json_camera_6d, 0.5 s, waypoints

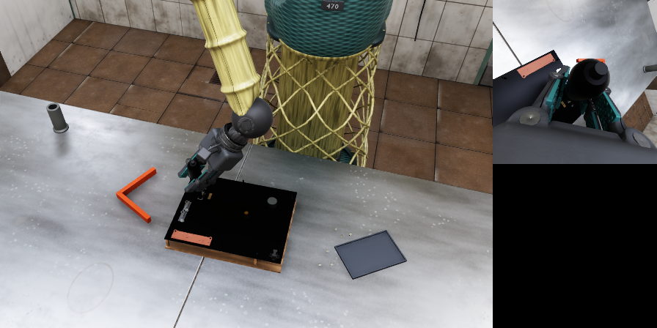R -124 35 1110, -59 57 57, -42 -82 39, 29. Base. Camera 1762, 0 -69 -73
{"arm": {"position": [-0.124, 0.035, 1.110], "rotation": [-0.691, 0.008, -0.723, -0.417, -0.821, 0.390], "gripper": 0.029}, "base": [0.000, 0.000, 0.000]}

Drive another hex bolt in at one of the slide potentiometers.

{"arm": {"position": [-0.124, 0.012, 1.103], "rotation": [-0.696, -0.050, -0.716, -0.421, -0.780, 0.464], "gripper": 0.000}, "base": [0.000, 0.000, 0.000]}
